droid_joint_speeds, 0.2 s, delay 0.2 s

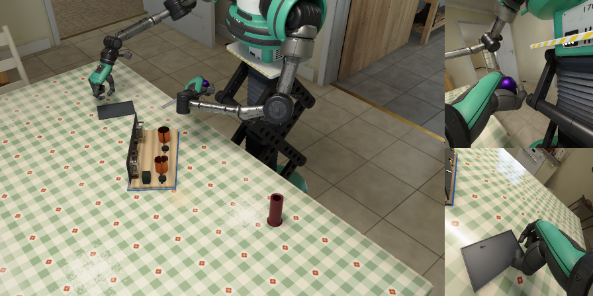R joints 21 53 -27 85 69 -46 -12, 520 -338 59, -2 10 -99, 94 33 2, 8, tips 17 30 106, 18 62 108, 6 43 73, -10 40 64, -21 39 58. L joints 24 18 -52 90 102 -91 -59, 198 -59 115, -68 -18 -71, 32 80 -51, 0, tips 35 -64 102, 20 -37 69, 5 -36 68, -9 -32 64, -22 -30 62. Torso joints 316. Base. Camera 989 1219 1069, -43 -64 -63, -83 56 -1

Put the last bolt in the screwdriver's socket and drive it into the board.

[-0.23, -0.09, 0.05, 0.02, 0.26, 0.14, -0.11, 0.91, 0.000, 0.000, 0.000, 0.000, 0.000, 0.000, 0.000, 0.000, 0.000, 0.000, 0.000, 0.000, 0.000, 0.000, 0.000, 0.00, 0.00, 0.00, 0.00, 0.00, 0.00, 0.00, 1.00, 0.000, 0.000, 0.000, 0.000, 0.000, 0.000, 0.000, 0.000, 0.000, 0.000, 0.000, 0.000, 0.000, 0.000, 0.000, 0.000, 0.000, 0.000, 0.00]
